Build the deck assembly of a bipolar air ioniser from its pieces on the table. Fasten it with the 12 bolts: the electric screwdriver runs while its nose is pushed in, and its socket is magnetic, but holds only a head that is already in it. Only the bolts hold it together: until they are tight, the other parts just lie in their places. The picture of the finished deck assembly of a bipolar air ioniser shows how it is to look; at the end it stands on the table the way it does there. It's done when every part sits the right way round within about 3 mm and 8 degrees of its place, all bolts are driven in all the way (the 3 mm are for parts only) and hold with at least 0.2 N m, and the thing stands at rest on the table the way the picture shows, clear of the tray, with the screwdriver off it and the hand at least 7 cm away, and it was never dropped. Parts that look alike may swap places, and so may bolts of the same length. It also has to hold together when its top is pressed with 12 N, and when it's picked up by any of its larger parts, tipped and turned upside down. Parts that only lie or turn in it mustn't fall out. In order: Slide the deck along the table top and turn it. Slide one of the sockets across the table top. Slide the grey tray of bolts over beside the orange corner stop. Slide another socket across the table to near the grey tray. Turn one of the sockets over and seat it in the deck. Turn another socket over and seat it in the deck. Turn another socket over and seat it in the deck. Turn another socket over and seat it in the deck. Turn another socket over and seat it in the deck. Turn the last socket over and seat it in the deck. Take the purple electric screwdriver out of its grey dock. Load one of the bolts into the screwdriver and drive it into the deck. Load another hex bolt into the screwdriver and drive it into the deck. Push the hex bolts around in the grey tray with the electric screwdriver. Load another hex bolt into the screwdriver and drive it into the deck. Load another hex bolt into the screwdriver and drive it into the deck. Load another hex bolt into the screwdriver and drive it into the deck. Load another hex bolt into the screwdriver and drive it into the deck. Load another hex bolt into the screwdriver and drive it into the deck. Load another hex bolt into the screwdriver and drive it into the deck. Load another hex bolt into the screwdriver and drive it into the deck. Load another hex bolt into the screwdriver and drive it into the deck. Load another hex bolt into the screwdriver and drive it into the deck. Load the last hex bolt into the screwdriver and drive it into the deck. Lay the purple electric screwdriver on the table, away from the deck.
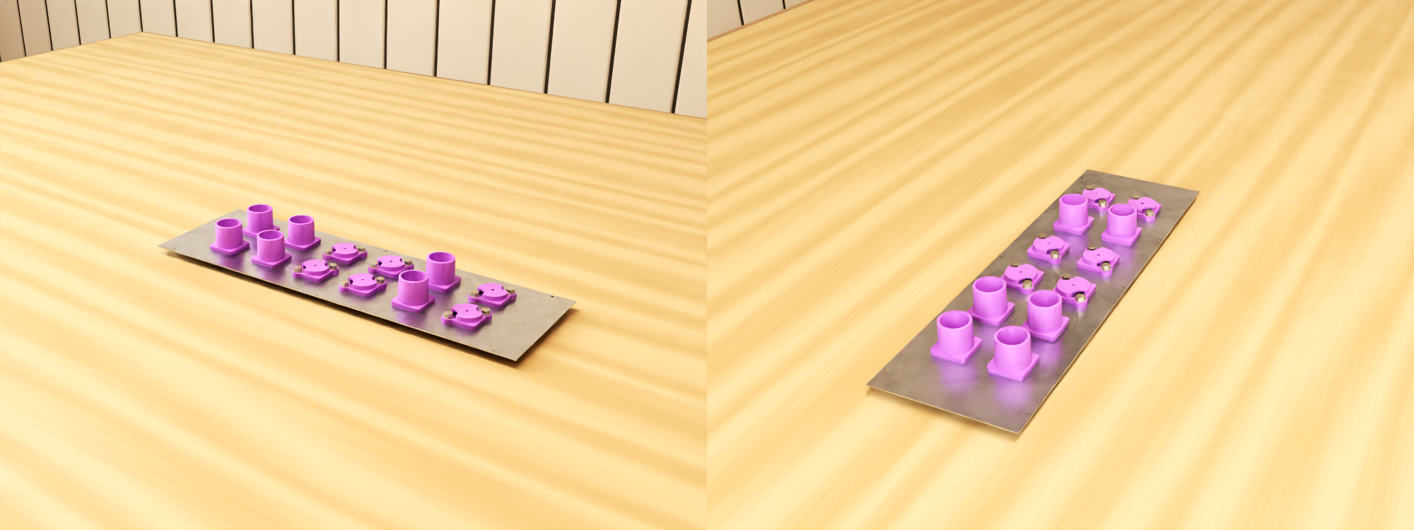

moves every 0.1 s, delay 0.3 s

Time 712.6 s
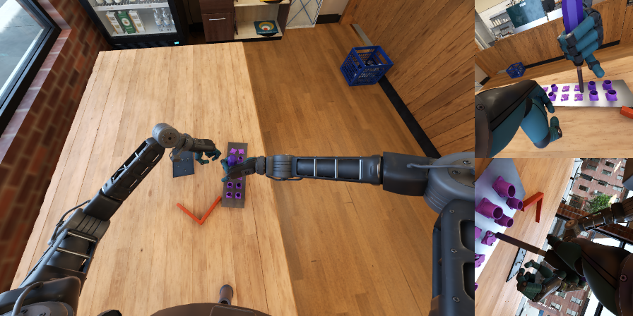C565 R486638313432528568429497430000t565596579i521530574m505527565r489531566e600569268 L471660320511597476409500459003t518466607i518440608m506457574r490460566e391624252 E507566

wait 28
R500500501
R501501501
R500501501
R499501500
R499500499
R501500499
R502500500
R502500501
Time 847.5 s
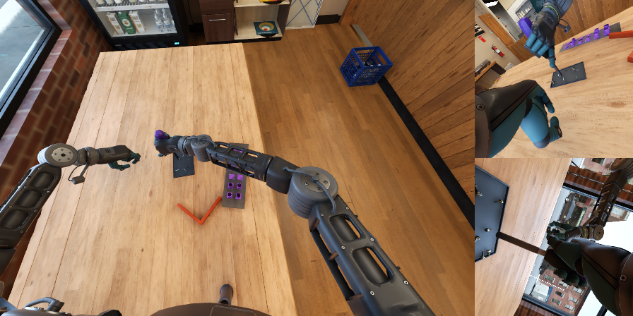C566 R424639336448529580416499446000t565595579i521529572m505527564r488530564e544597268 L389657311500600500421500439003t518466607i518440608m506457574r490460566e361601210 E507566

hold
hold
hold
hold
hold
R500500500
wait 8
R500501500
R501503500
R501505500
R501506500
R501505500
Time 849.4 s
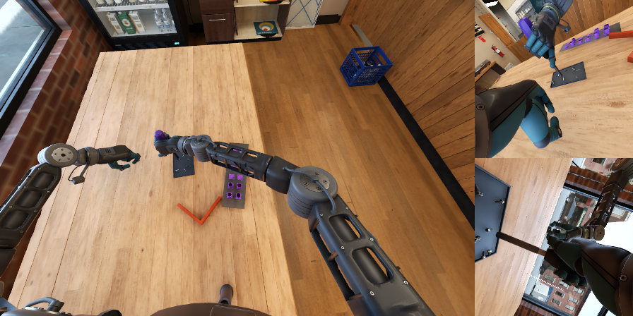C566 R424639335448529580416500446000t565595579i521529572m505527564r488530564e543597268 L389657312500600500421500439003t518466607i518440608m506457574r490460566e361601210 E507566

hold
hold
R500500500
hold
hold
hold
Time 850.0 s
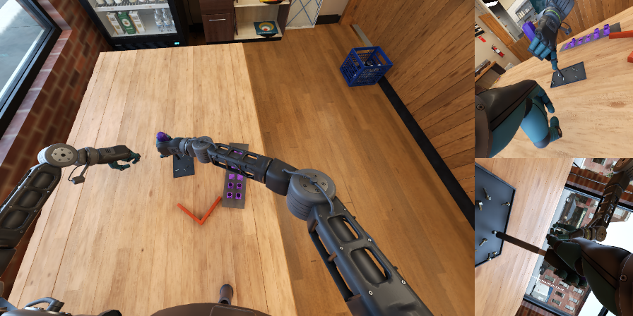C566 R425642335448529580416500446000t565595579i521529572m505527564r488530564e543599267 L389657312500600500421500439003t518466607i518440608m506457574r490460566e361601210 E507566

R500501501
R500502501
R499502500
R499502500
hold
R500501500
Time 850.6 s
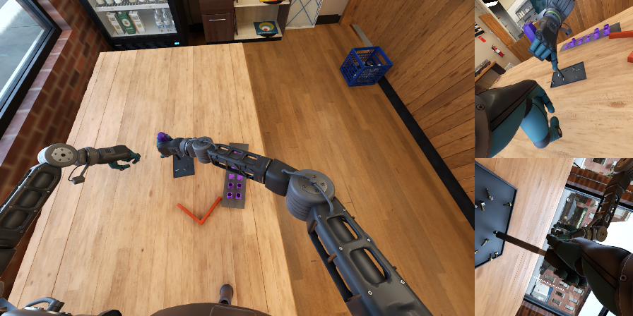C566 R424642336448529580416500446000t565595579i521529572m505527564r488530564e543599267 L389657312500600500421500439003t518466607i518440608m506457574r490460566e361601210 E507566

R500502500
R500502501
R500499500
hold
hold
